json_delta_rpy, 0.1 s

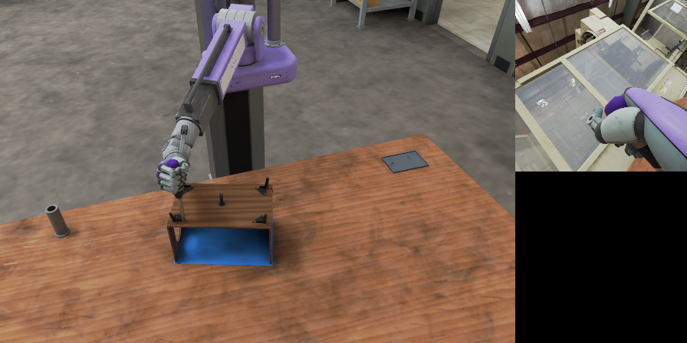R 756 -318 353, 86 49 12, 43 -85 31, 0, tips 36 65 102, 19 32 73, 6 29 74, -8 26 69, -20 27 68. Base. Camera 1567 -364 1031, -74 20 -64, 29 96 -3

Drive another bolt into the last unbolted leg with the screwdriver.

{"arm": {"position": {"x": 0.0, "y": 0.5, "z": 0.9}, "rotation": {"roll": -0.2, "pitch": 0.2, "yaw": 0.1}}}
